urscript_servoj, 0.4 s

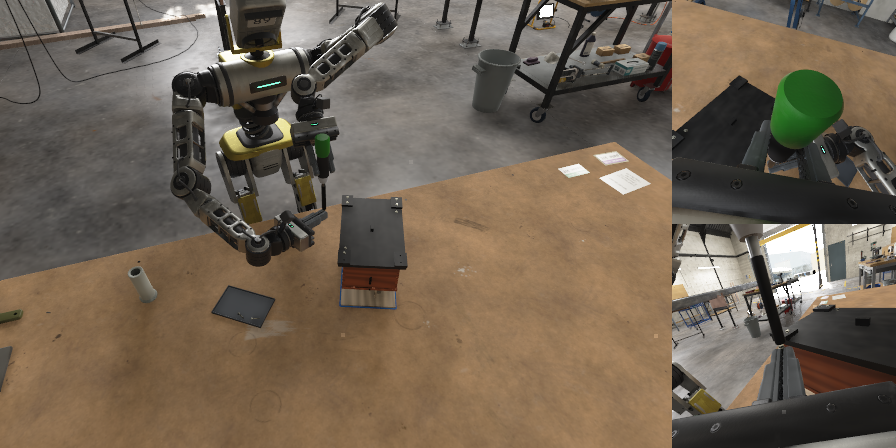R joints 58 22 -57 49 -37 84 -95, 517 -30 196, -25 97 -7, 97 25 0, 2. L joints 130 12 -115 105 -111 60 93, 523 -24 354, 78 -14 -61, -17 -98 0, 29. Torso joints 396. Base. Camera 1238 -380 960, -62 34 -71, 48 88 0
servoj([1.0165, 0.3809, -1.0036, 0.8593, -0.6506, 1.4593, -1.6592]) # right
rq_move(251) # right
servoj([2.2638, 0.2142, -2.0039, 1.8257, -1.9448, 1.0393, 1.6311]) # left
rq_move(188) # left
set_torso([0.396])
set_base([0.000, 0.000, 0.0000])

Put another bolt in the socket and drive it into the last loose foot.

servoj([1.0159, 0.3816, -1.0035, 0.8611, -0.6505, 1.4584, -1.6590]) # right
rq_move(247) # right
servoj([2.2536, 0.2147, -2.0101, 1.8390, -1.9655, 1.0409, 1.6521]) # left
rq_move(255) # left
set_base([0.000, 0.000, -0.0003])
